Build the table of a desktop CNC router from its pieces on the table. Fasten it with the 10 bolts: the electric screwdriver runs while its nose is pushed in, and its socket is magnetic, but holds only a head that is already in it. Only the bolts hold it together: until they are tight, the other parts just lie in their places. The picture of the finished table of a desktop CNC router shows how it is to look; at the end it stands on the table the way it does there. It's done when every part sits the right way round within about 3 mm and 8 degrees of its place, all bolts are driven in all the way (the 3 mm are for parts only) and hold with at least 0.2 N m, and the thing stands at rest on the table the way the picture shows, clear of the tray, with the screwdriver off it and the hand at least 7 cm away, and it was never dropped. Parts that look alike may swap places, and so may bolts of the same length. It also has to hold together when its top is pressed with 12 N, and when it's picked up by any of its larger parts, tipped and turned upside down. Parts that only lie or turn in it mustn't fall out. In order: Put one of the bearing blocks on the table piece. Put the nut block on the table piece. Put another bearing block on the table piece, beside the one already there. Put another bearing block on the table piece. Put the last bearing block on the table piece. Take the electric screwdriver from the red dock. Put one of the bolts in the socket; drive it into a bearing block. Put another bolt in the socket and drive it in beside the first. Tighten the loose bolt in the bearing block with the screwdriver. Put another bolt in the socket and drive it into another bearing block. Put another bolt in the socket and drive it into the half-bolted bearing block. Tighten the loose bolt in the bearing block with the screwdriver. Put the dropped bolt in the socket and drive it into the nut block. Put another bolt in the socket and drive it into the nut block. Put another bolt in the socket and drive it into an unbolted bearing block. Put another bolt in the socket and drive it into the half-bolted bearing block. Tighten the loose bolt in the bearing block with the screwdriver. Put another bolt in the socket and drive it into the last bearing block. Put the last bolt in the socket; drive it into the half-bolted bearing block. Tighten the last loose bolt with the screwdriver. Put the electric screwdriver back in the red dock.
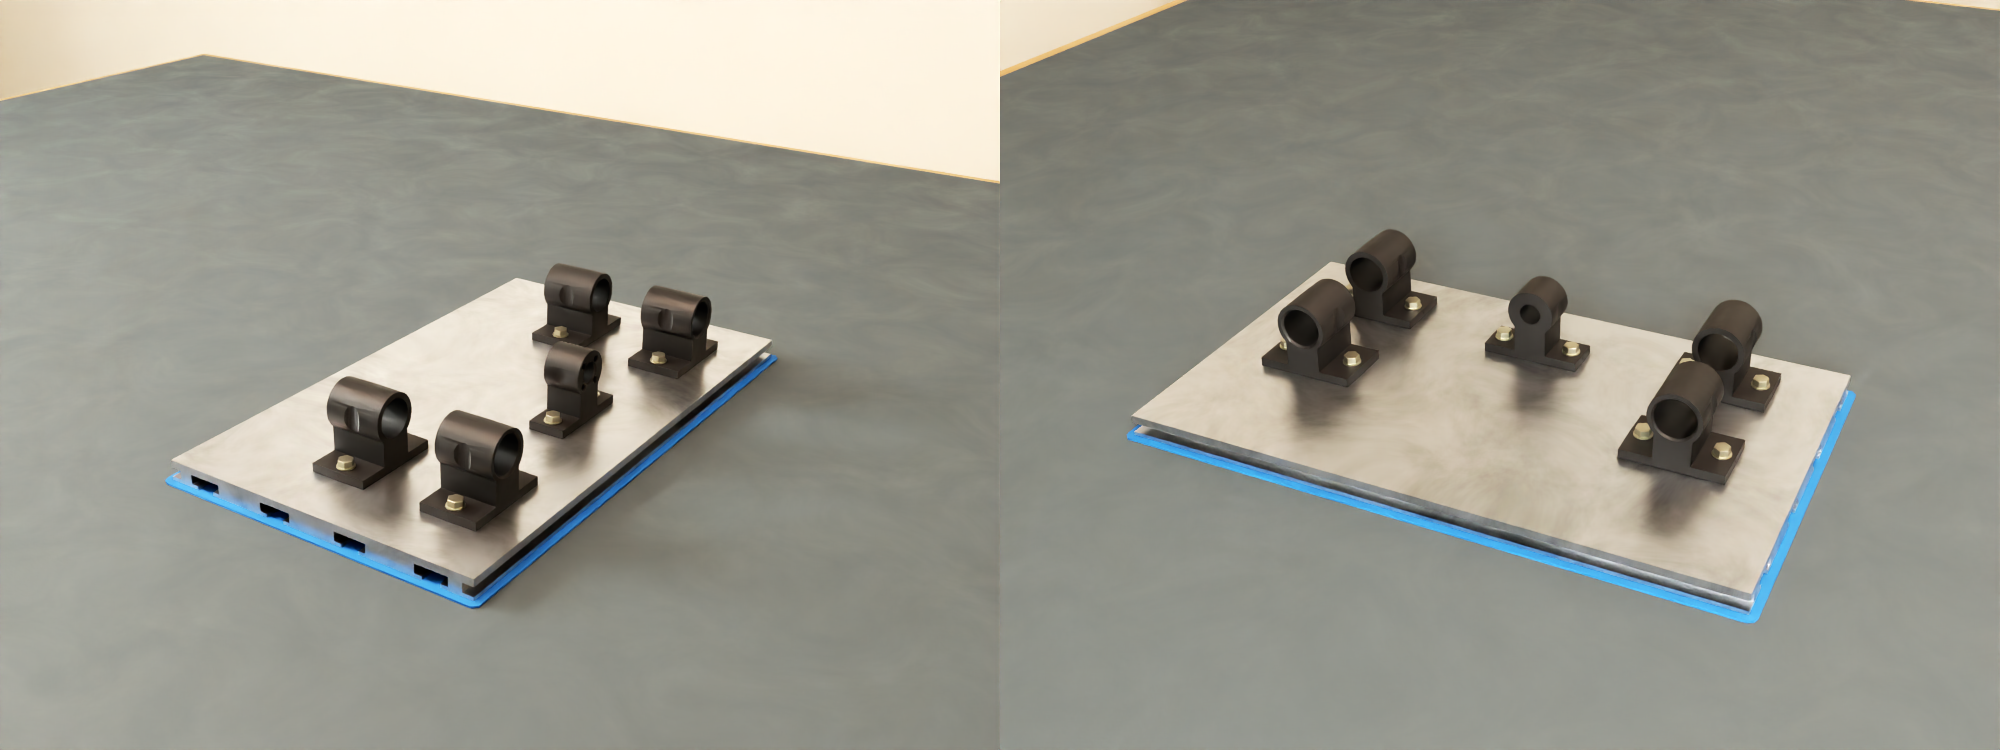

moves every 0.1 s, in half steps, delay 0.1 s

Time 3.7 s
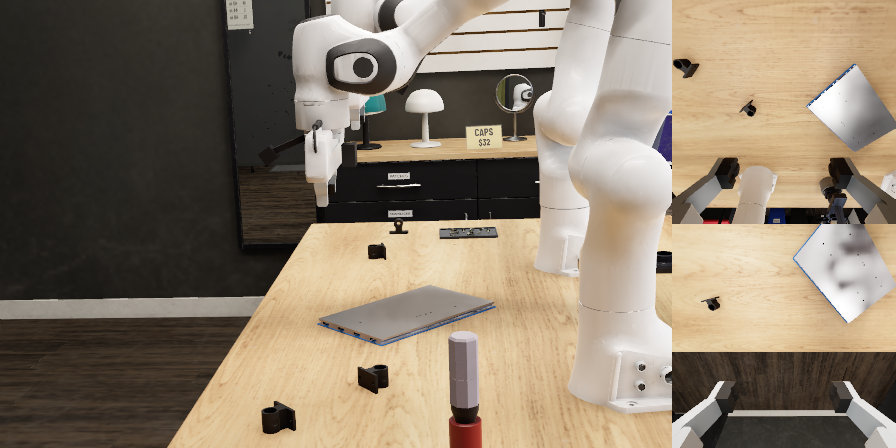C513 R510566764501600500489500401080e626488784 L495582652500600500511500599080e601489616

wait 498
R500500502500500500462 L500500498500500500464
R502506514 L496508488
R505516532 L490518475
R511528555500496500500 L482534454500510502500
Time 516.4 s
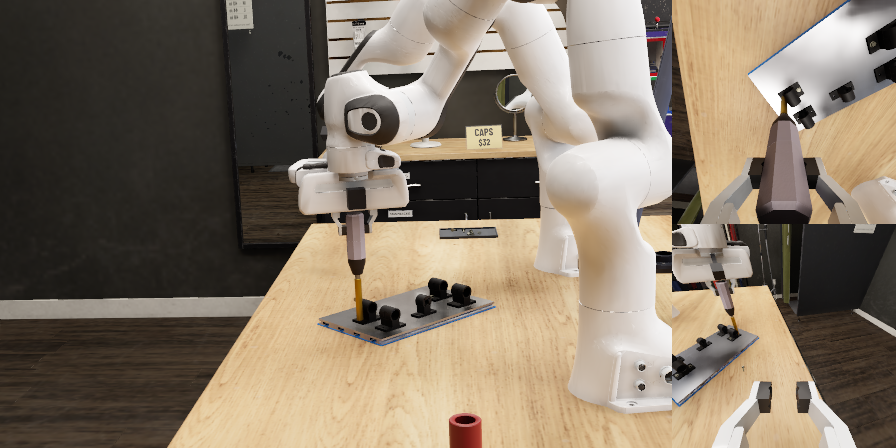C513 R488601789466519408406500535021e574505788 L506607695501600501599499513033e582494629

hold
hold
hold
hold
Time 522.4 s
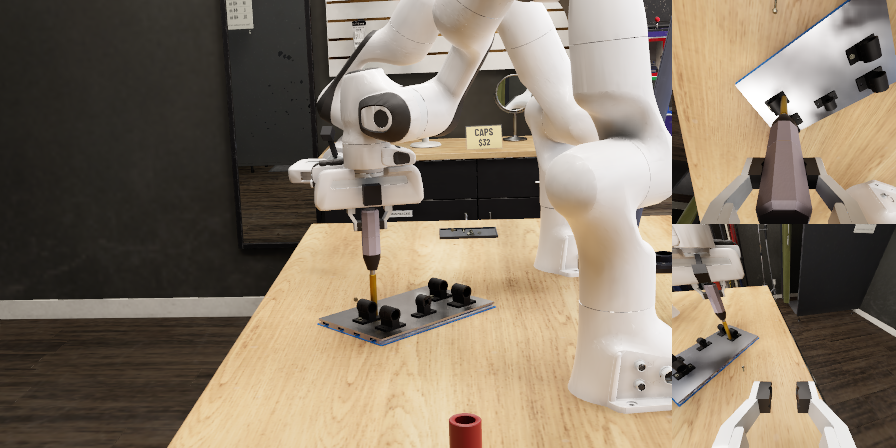C513 R488601789466519408406500535021e574505788 L513607701500600501599499513033e583493629

L500508500
hold
L502510498
hold
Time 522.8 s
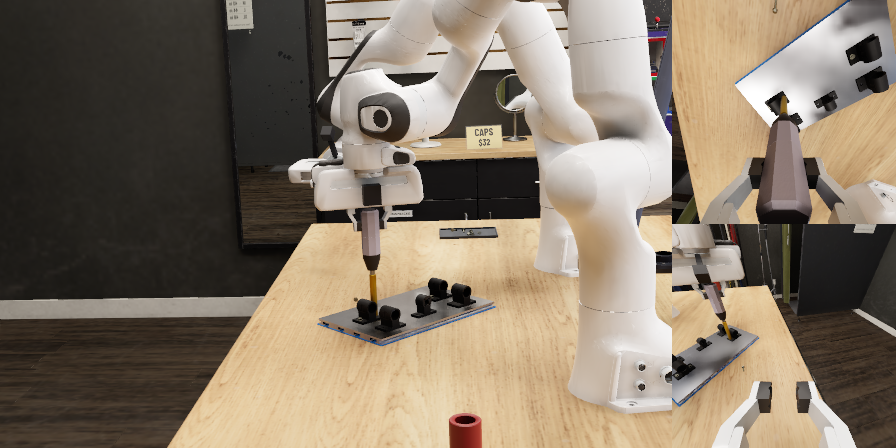C513 R488601789466519408406500535021e574505788 L513607701501600501599499513033e583493629

hold
hold
hold
hold
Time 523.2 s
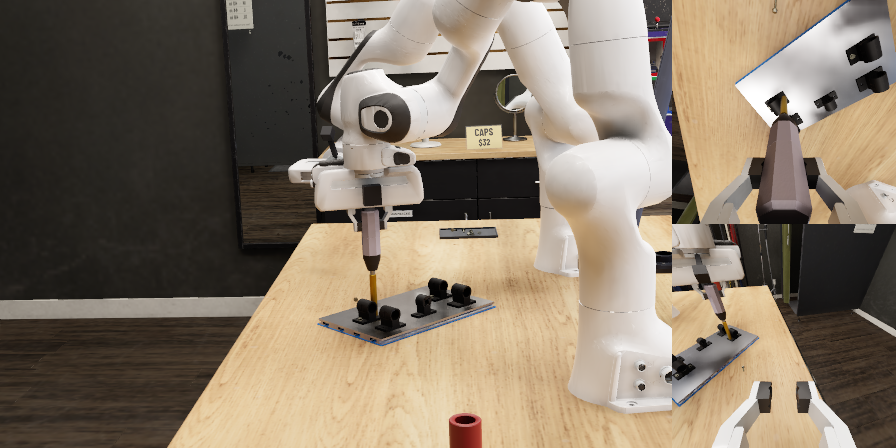C513 R488601789466519408406500535021e574505788 L513607701500600501599500513033e583493629

hold
hold
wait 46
R501498504500500500491 L500506500
R507496519 L502498500
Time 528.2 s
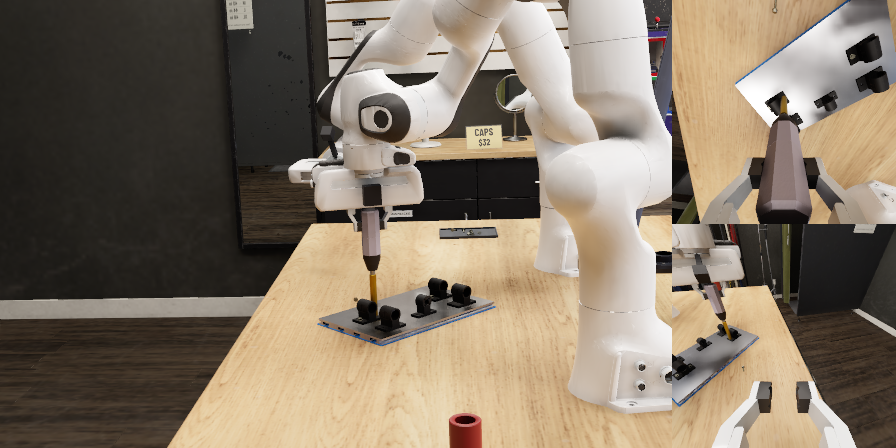C513 R488601789466519408406500535021e574505788 L513607701500600501599499513033e583493629

R516498526502500500500 L502490500
R530510509504500499500 L502480500
R536524476510498496500 L502466500
R533536442529492491500 L500440502
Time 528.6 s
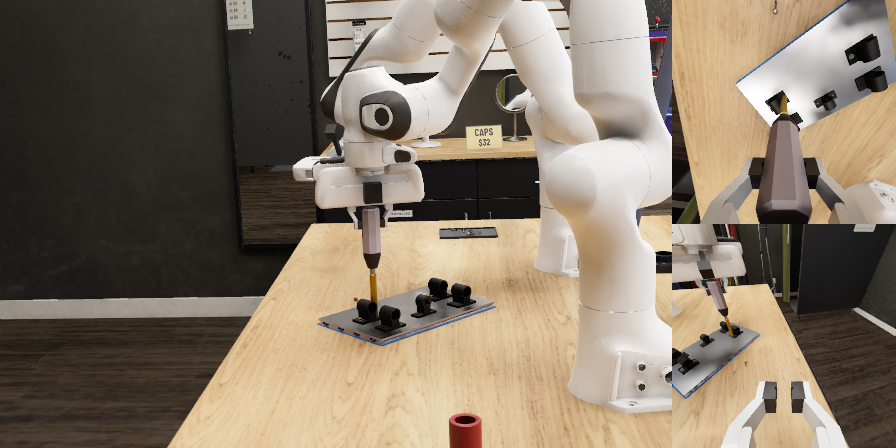C513 R493602791466521408406500535012e576503789 L513605701500600501599500513033e585492627

R525542419546486486500 L496426503500504500500
R519544410556484483500e553470455 L487410506500518500500
R518548412562484482500 L479402510500532500500
R516548414564484485500 L469398511500540500500
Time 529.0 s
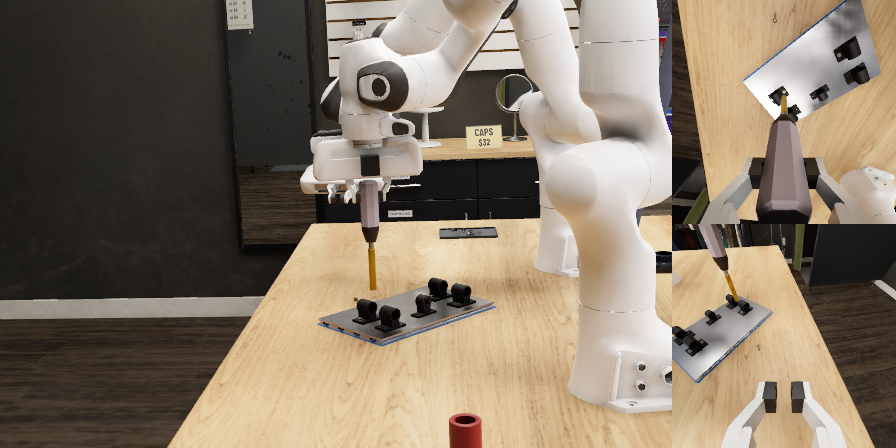C513 R498611775479552417403501526012e586497780 L512589702500600501600500504033e589491622

R516548414563484489500 L464402512500542500500
R518548414563484489500 L459408511500542500500
R516552414563484491500 L462416513500538500500
R513556419564484495500 L465428510500532500500
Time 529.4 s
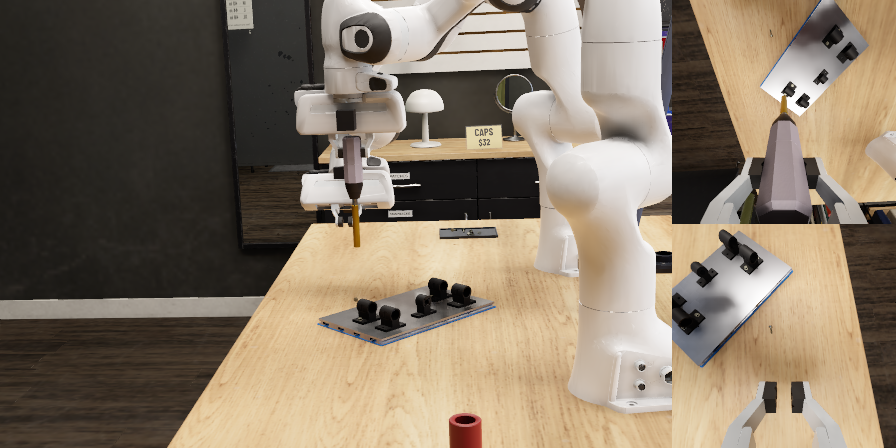C513 R502621758494584447401502514012e589497770 L504569704501600501596500473033e588491622

R512564425564484497500 L471446509500524500500
R512572437560484498500e497548387 L479470506500512502500
R510580454553486499500 L488490504500504502500
R506578475535490502500
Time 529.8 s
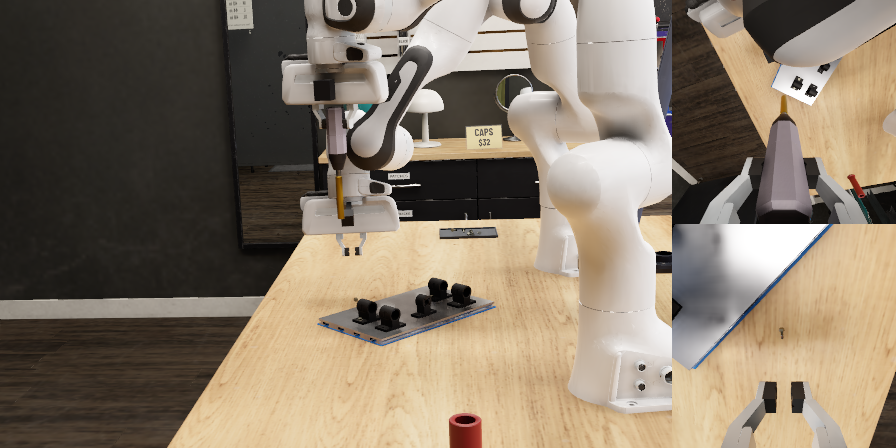C513 R505635744501599488400502503012e588507748 L499559706501600500591500459033e586492624

R500570490517496503500
R498552498506500501500
R500532498 L500498500
R500514500
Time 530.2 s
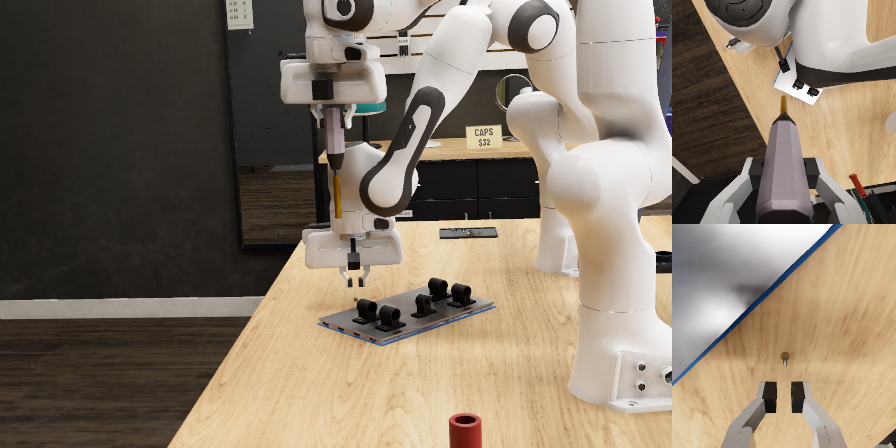C513 R505648741501600500400501501012e585515740 L499559706500600501591500459033e586492624

hold
hold
hold
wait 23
R500504500
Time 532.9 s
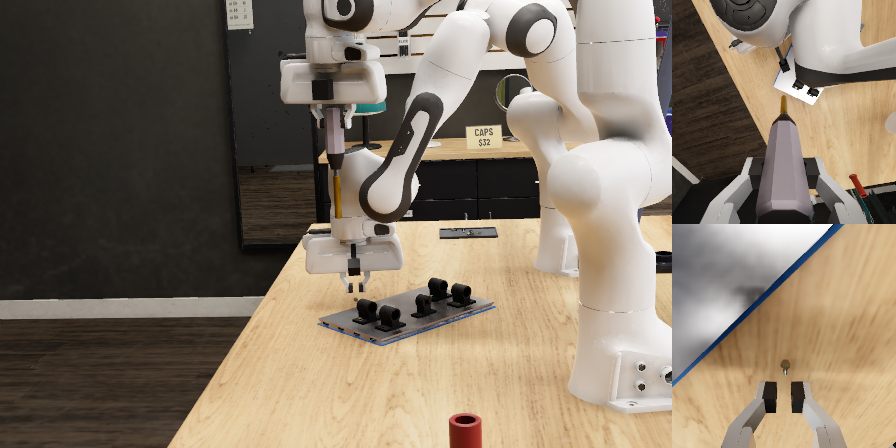C513 R505649741501600500400501501012e584515740 L499559706500600501591500459033e586492624

R498508500
R498512500
R498512500
R500510500
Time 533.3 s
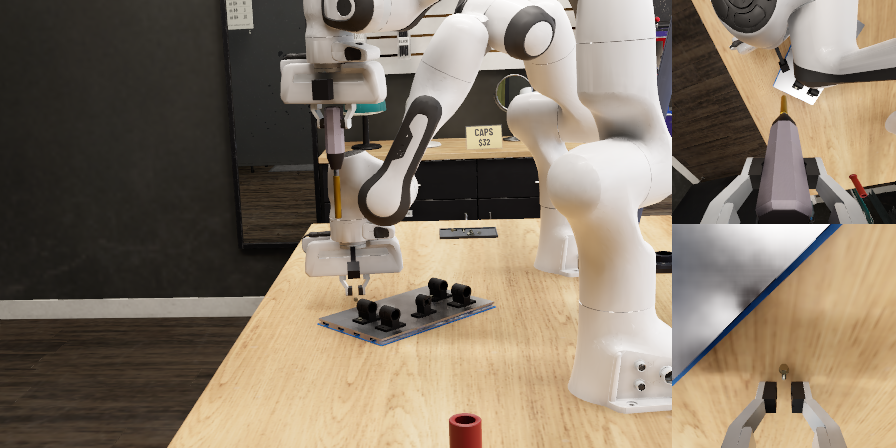C513 R505651741501600500400501501012e583516740 L499559706500600501591500459033e586492624

R500508502500498500500
R500506500
R500506500
R500504500
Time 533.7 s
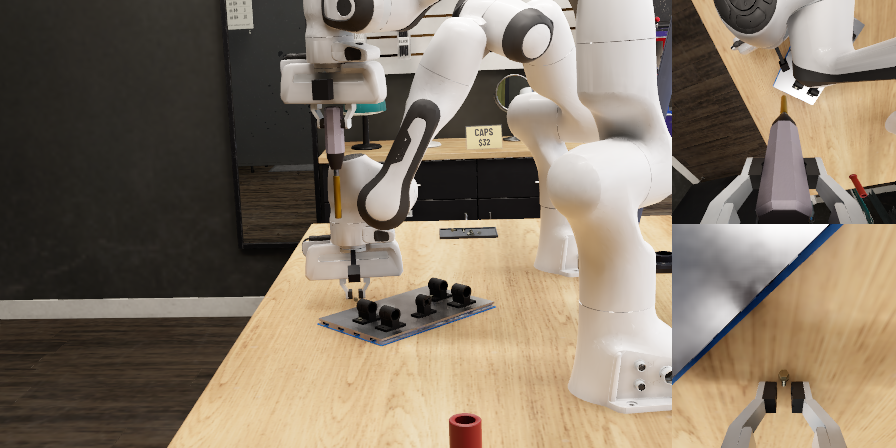C513 R505653741501600500400501500012e582517740 L499559706500600501591500459033e586492624

hold
R500500500
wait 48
R500500500500500500488
hold
